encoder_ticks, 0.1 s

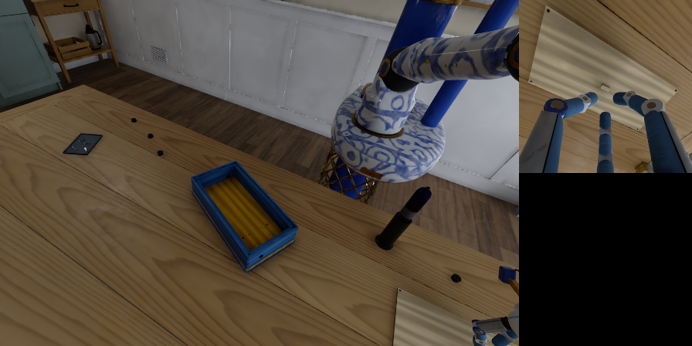R joints -30 59 11 73 -12 50 -48, 522 340 73, 0 0 -100, -2 100 0, 28, tips 0 -22 147, 19 11 146, -19 11 146. Torso joints 563. Base. Camera 851 -33 577, -67 -30 -68, -48 87 9
1707,2718,2170,2873,1914,2613,1506,28,0,-22,147,19,11,146,-19,11,146,563,0,0,2048

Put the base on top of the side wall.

1707,2724,2169,2875,1913,2607,1506,28,0,-22,146,19,11,146,-19,11,146,563,0,0,2048
